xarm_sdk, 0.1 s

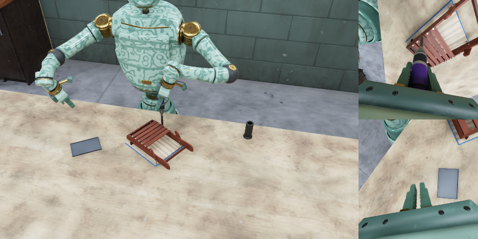R 482 -293 192, -32 27 -91, 65 76 0, 9. L 406 146 212, 3 -35 -94, 100 8 1, 32. Base. Camera 1659 533 1214, -74 -17 -65, -22 98 0
right.set_servo_cartesian([482.0, -292.6, 191.5, -179.7, -25.0, 139.2])
right.set_gripper_position(73)
left.set_servo_cartesian([405.7, 145.6, 212.4, 179.6, 20.6, 94.4])
left.set_gripper_position(245)
base.move(0.0, 0.0, 0.0)

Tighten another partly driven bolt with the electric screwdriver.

right.set_servo_cartesian([482.3, -292.5, 191.5, -179.7, -25.0, 139.2])
right.set_gripper_position(75)
left.set_servo_cartesian([405.6, 145.0, 211.0, 179.8, 20.4, 94.4])
left.set_gripper_position(4)
